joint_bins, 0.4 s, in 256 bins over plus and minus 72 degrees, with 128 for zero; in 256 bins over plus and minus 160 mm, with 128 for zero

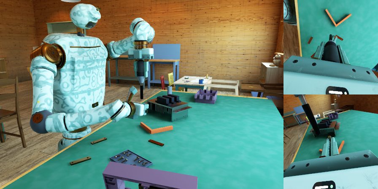R joints 33 33 -31 100 125 -62 -51, 500 -67 160, 17 97 -16, 99 -17 0, 4. L joints 118 2 -91 79 145 -114 25, 474 -50 309, 1 0 -100, 100 0 1, 37. Torso joints 279. Base. Camera 880 -937 445, -40 88 -23, 91 41 -1

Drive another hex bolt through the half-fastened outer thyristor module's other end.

128 128 128 128 128 128 128 0 128 127 128 127 128 128 128 63 128 128 128 128
